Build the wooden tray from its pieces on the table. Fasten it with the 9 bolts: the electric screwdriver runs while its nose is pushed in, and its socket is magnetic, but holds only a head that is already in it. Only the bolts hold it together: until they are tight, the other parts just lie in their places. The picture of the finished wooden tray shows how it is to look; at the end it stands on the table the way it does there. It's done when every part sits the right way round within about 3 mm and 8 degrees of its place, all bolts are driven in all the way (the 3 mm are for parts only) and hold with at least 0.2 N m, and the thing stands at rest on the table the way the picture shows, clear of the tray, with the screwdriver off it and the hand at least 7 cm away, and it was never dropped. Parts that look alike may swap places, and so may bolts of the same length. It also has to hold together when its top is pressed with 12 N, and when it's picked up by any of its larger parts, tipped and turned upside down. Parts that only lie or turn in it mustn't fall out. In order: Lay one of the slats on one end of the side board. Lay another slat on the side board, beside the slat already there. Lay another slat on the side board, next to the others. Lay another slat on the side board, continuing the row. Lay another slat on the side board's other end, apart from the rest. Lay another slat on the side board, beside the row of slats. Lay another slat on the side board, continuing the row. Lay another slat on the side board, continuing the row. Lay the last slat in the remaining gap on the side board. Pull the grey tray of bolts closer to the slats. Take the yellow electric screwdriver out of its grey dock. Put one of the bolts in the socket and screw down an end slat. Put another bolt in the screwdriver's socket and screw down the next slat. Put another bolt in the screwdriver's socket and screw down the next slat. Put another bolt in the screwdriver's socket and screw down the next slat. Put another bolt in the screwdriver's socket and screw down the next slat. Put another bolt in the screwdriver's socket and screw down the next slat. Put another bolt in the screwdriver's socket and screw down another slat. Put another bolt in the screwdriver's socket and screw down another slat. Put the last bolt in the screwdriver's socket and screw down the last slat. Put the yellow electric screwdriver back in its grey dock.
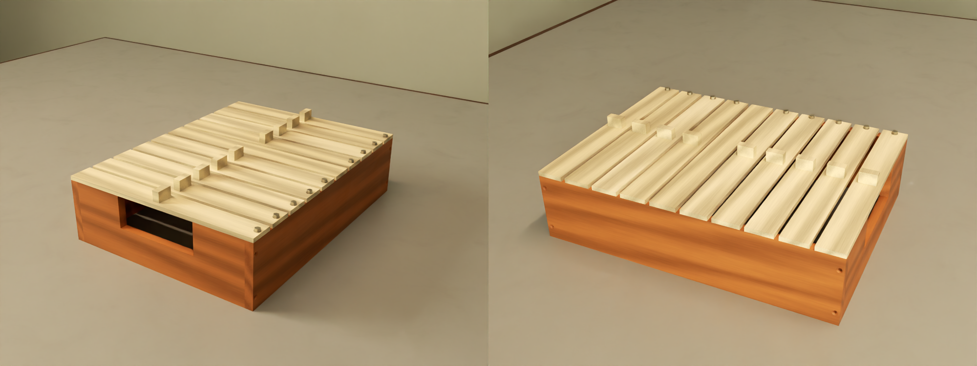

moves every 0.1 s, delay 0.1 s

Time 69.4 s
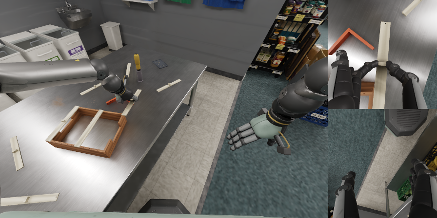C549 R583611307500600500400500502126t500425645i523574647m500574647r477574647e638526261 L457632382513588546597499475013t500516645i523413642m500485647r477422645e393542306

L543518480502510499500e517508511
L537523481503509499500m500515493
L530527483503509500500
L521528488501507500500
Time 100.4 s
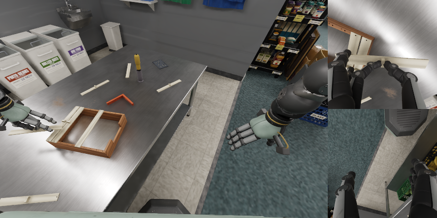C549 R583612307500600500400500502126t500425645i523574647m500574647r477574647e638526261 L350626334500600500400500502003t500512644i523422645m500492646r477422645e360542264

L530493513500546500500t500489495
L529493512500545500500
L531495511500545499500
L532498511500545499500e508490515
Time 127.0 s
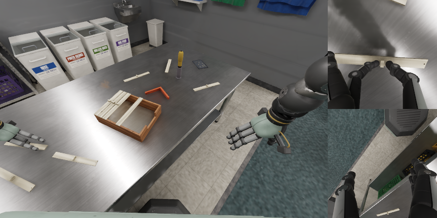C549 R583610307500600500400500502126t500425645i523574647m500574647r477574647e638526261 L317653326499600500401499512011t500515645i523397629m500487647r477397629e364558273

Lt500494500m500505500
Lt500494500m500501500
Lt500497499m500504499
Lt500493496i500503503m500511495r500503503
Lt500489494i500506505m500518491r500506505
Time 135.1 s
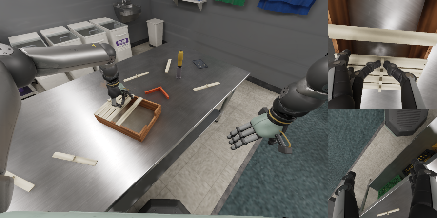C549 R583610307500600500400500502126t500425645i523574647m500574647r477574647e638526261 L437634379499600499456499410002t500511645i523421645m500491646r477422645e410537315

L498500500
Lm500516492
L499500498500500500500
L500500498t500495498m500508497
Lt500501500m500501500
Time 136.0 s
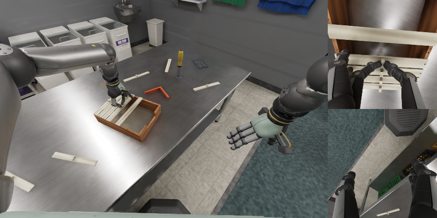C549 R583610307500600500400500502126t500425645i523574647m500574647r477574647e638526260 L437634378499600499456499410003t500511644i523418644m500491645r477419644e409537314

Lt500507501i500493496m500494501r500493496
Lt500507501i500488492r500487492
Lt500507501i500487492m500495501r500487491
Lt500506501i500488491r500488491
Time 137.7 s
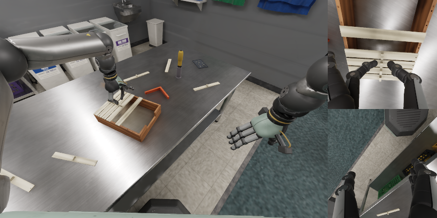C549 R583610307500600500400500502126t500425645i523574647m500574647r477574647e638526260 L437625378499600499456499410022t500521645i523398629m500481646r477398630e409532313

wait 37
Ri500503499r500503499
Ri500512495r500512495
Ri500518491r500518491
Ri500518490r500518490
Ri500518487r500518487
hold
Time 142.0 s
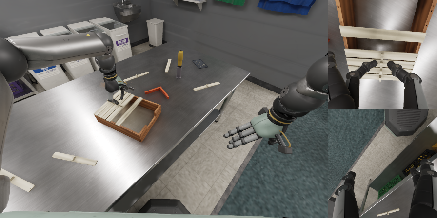C549 R583610307500600500400500502126t500424645i523595635m500574647r477595635e638526260 L437625378499600499456499410022t500521645i523398629m500481646r477398630e409532313

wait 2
Ri500504496r500504496
hold
B501499502
Ri500504496r500504496 B504494511
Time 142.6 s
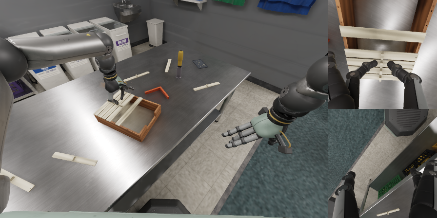C549 R583610307500600500400500502126t500424645i523600632m500574647r477600632e638526260 L437625378499600499456499410022t500521645i523398629m500481646r477398630e409532313

B509486525
B514477540
B519470552
B523465561
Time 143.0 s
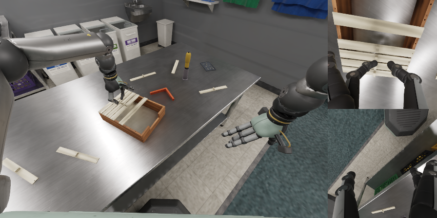C548 R583610307500600500400500502126t500424645i523600632m500574647r477600632e638526261 L437625379499600499456499410022t500520645i523398629m500481646r477398630e410533314

B526461568
B527459572
B528459574
B526462570
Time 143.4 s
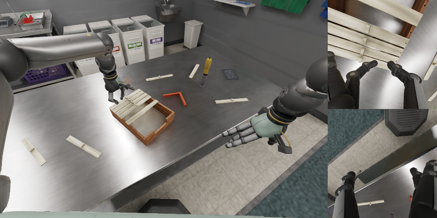C549 R583610307500600500400500502126t500424645i523600632m500574647r477600632e637526261 L437625378499600499456499410022t500520645i523398629m500481646r477398630e408532313

B524464566
B521469556
B516475544
B511483530
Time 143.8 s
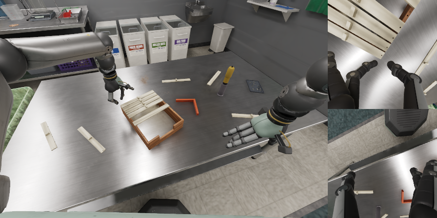C549 R583610306500600500400500502126t500424645i523600632m500574647r477600632e637526260 L437625378499600499456499410022t500520645i523398629m500481646r477398630e408532312

B505491516
hold
hold
hold
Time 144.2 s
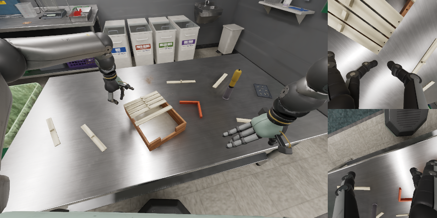C549 R583610306500600500400500502126t500424645i523600632m500574647r477600632e638526260 L437624378500600499456499410022t500520645i523398629m500481646r477398630e408532313

hold
hold
hold
hold
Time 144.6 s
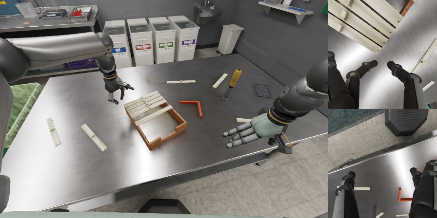C549 R583610307500600500400500502126t500424645i523600632m500574647r477600632e638526260 L437625378499600499456499410022t500520645i523398629m500481646r477398630e409532313

hold
hold
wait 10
R500499499t500502500i500503497m500499500r500503497
R502501501t500503501i500503498m500495502r500502498
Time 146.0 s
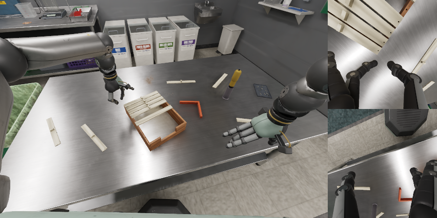C549 R583610307500600500400500502126t500425645i523600632m500574647r477600632e638526260 L437625378499600499456499410022t500520645i523398629m500481646r477398630e409532313

R506503505t500512504i500500499m500481505r500500499
R512506511500501500500t500523506i500498502m500462506r500498502
R518509517t500527506i500494505m500457503r500496504
R523511522500502500500t500531502i500494505m500455495r500495504
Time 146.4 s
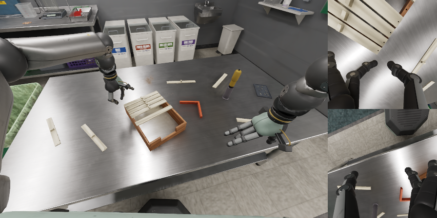C549 R587612310500600500400500502091t500439649i523600632m500548653r477597635e638528261 L437625378499600499456499410022t500520645i523398629m500481646r477398630e409532313

R525512525t500524499i500493506m500469493r500493505
R527513526501502500500t500527493i500493505m500468480r500493505
R529514527t500528487m500485487r500495503
R530514528501502499500t500533483m500482485e494498513
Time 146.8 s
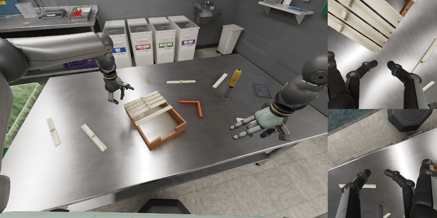C549 R598618322499600500400499505016t500469649i523590639m500503640r477589640e638530263 L437625378499600499456499410022t500520645i523398629m500481646r477398630e409532313

R530514529t500506498i500510493m500518510r500511492
R529514530501502499500t500495503m500522512
R530515530i500512490m500519510r500513490
R529514529501502500500t500496502m500508503r500505496e491508522
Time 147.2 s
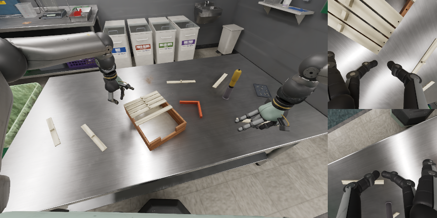C549 R612625335500600500400500508015t500482643i523597634m500514645r477597634e635530270 L437624378499600499456499410022t500520645i523398629m500481646r477398630e409532313

R528514529501502500500r500504496
R529514530501502500500e488512526
R528513530
R528514528500502499500
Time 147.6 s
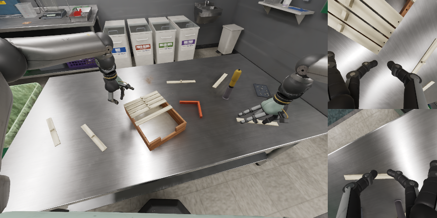C549 R625631348499600500401499510022t500479645i523602629m500519646r477602630e630535280 L437625378499600499456499410022t500520645i523398629m500481646r477398630e408532313

R527513527e481517530
R524511524501502499500
R520510519
R514505513
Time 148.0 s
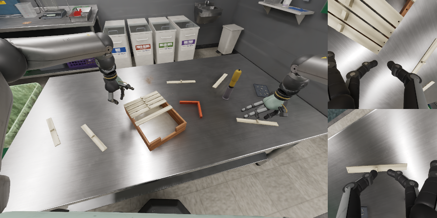C549 R636637359500600499401500513022t500479645i523602629m500519646r477602629e622541291 L437625378499600499456499410022t500520645i523398629m500481646r477398630e408532313

R508502507
R504500503
hold
hold
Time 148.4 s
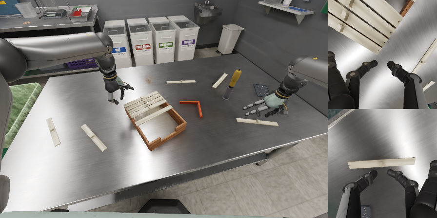C549 R640639363500600500401500513022t500479645i523602629m500519646r477602629e620543294 L437625378499600499456499410022t500520645i523398629m500481646r477398630e408532313

hold
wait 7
R499499498
R499505498
R499512498
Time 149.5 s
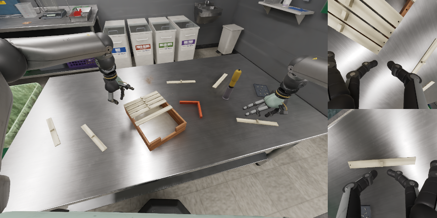C549 R640639363500600500401500513022t500479645i523602629m500519646r477602629e620543294 L437625378499600499456499410022t500520645i523398629m500481646r477398630e408532313

R499521499500501500500e494520507
R499525500
R499522499
R499513500
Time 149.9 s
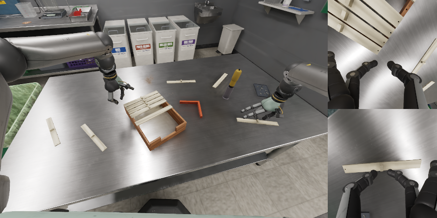C549 R640648363500600500401500514022t500479645i523602629m500519646r477602629e618549296 L437624378499600499456499410022t500520645i523398629m500481646r477398630e408532313

R499508498
R499504498
hold
hold
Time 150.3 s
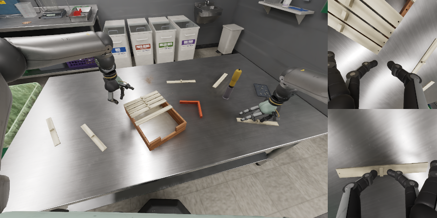C549 R640652363500600500401500514022t500479645i523602629m500519646r477602629e618551296 L437624378499600499456499410022t500520645i523398629m500481646r477398630e408532313

R499499499t500501500m500499500
Rt500504500m500496500
hold
Rt500504500m500496500
Rt500504500m500495500
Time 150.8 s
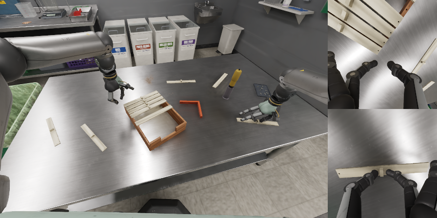C549 R640652363500600500401500514015t500482645i523602629m500515646r477602629e618551297 L437624378499600499456499410022t500520645i523398629m500481646r477398630e408532313

Rt500504500
Rt500504500m500495500
Rt500504500m500495500
Rt500504500m500495500
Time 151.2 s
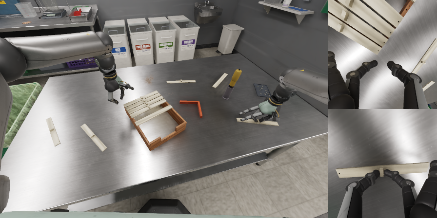C549 R640652363500600500401500514006t500486645i523602629m500510647r477602629e618551297 L437624378499600499456499410022t500520645i523398629m500481646r477398630e408532313

Rt500499500m500495500
Rt500504498i500499501m500494497r500499501
Rt500509496i500495504m500487493r500496504
R500500498t500514494i500494505m500483490r500494505
Rt500513495i500494505m500483491r500494505
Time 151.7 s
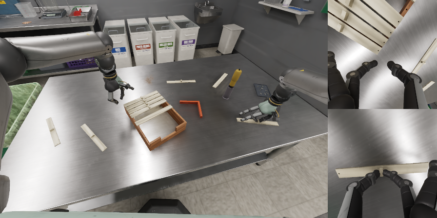C549 R640652363500600500401500514003t500487644i523599632m500507646r477600632e618551297 L437624378499600499456499410022t500520645i523398629m500481646r477398630e408532313

Ri500494505r500494505
Ri500493505r500494505
Ri500493505r500493505
Ri500493504
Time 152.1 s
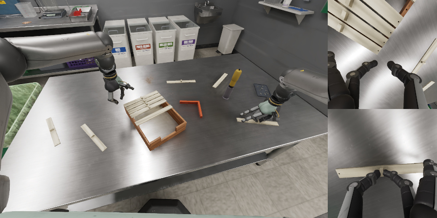C549 R640652363500600500401500514002t500487644i523591638m500508646r477592638e618551297 L437624378499600499456499410022t500520645i523398629m500481646r477398630e408532313

Ri500493504
Ri500493504r500496502
Ri500493504r500495503
Ri500493504r500495503
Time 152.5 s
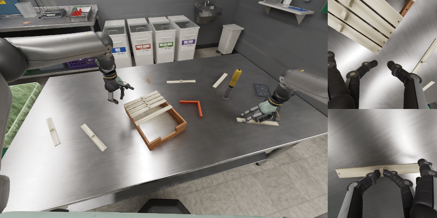C549 R640652363500600500401500514002t500487644i523583643m500508646r477587641e618551297 L437624378499600499456499410022t500520645i523398629m500481646r477398630e408532313

Rr500495503
hold
Rr500498501
hold
hold
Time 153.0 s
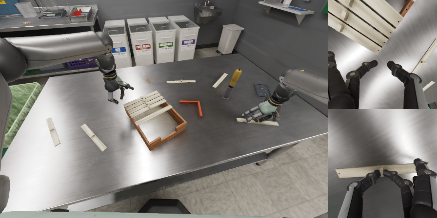C549 R640652363500600500401500514002t500488644i523578645m500508646r477580644e618551296 L437624378499600499456499410022t500520645i523398629m500481646r477398630e408532313

hold
Rr500499500
hold
Rr500499500
R499497499r500498501
R499493499r500497501
R497487499500498500500
R493482497500494500500
R485480495500487500500
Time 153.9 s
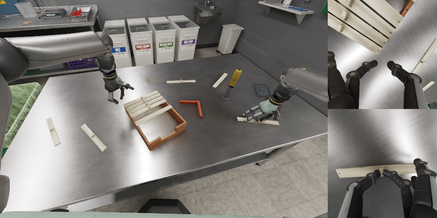C549 R639649363500600500401500511002t500487644i523578645m500508646r477577645e619548295 L437624378499600499456499410022t500520645i523398629m500481646r477398630e408532313

R473480493500478500500
R462481492500469500500
R453483490500463500500
R449485489500460500500
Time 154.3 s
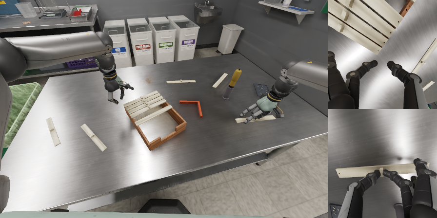C549 R627641361500600500403500475002t500487644i523578645m500508646r477577645e623540290 L437624378499600499456499410022t500520645i523398629m500481646r477398630e408532313

R449486489500460500500
R451488489499461501500
R450490489499460501500
R451491489500460501500e489487509
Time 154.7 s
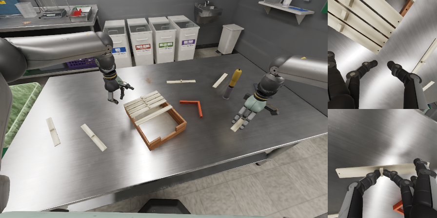C549 R606636356500600500435500424002t500487644i523578645m500508646r477577645e623535290 L437624378499600499456499410022t500520645i523398629m500481646r477398630e409532313

R452491490500461500500
R452491490500461500500
R452492491500461501500
R453492491499461501500
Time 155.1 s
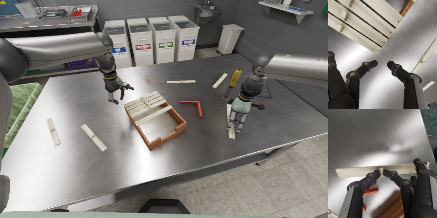C549 R585633352500600500488500401002t500488644i523578645m500508646r477577645e618530294 L437625378499600499456499410022t500520645i523398629m500481646r477398630e409532313

R453493490499461500500
R453493490500462500500e481497515
R453493490500462501500
R453493490500462501500
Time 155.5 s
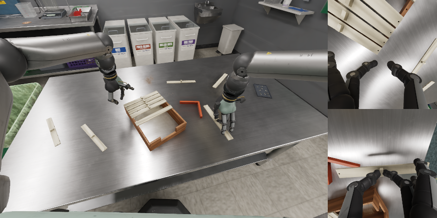C549 R565630348500600500545500411002t500488644i523578645m500508646r477577645e609527299 L437625378499600499456499410022t500520645i523398629m500481646r477398630e409532313

R452492490500461501500
R451492490500461501500
R451494489500461501500
R451495489500461500500e462489515
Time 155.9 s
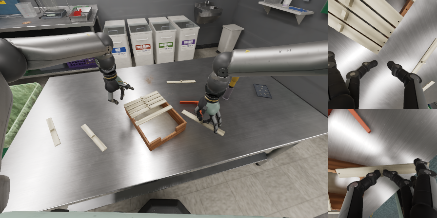C549 R544627344499600500587500451002t500488644i523578645m500508646r477577645e597523306 L437625378499600499456499410022t500520645i523398629m500481646r477398630e409532313

R451494489500462500500
R451494490500462501500
R452496490500461501500
R455498491501463501500
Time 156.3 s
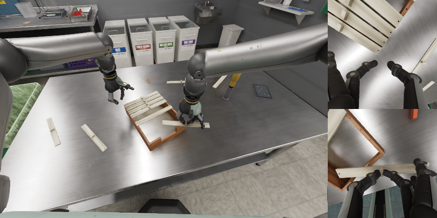C549 R523626340500600499600501507002t500488644i523578645m500508646r477577645e580519311 L437625378499600499456499410022t500520645i523398629m500481646r477398630e409532313

R459500490501466501500
R468501491500473501500
R479501494500481500500
R490501497500490500500
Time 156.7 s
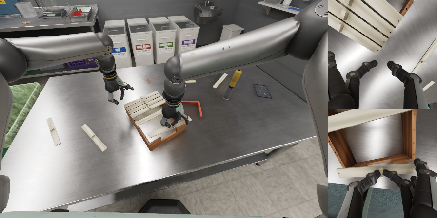C549 R507626337500600499586501551002t500488644i523578645m500507646r477577645e568518313 L437625378500600499456499410022t500520645i523398629m500481646r477398630e409532313

R496500498
hold
hold
hold
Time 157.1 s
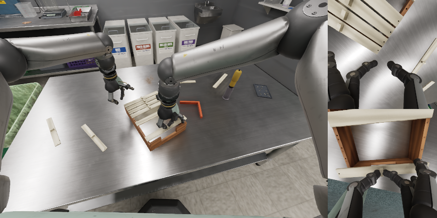C549 R504626336500600499583501556002t500488644i523578645m500508646r477577645e566518313 L437625378500600499456499410022t500520645i523398629m500481646r477398630e409532313

hold
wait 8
R502504499
R502511499501500500500
R502515499501500499500e494507503
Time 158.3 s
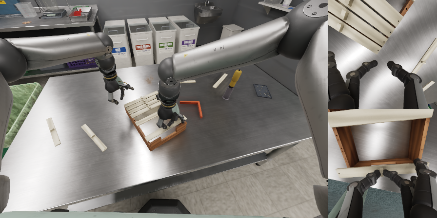C549 R505628336500600499583501556002t500488644i523578645m500508646r477577645e566519313 L437625378500600499456499410022t500520645i523398629m500481646r477398630e409532313

R503516498
R502511499
R501506499
R501502499
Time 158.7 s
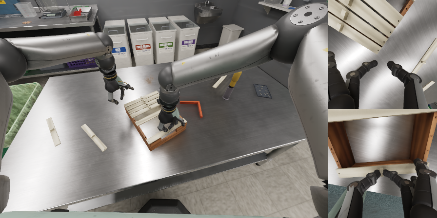C549 R505633336501600500583500556002t500488644i523578645m500508646r477577645e565521314 L437625378500600499456499410022t500520645i523398629m500481646r477398630e409532313

hold
R501500498
hold
R502500499
hold
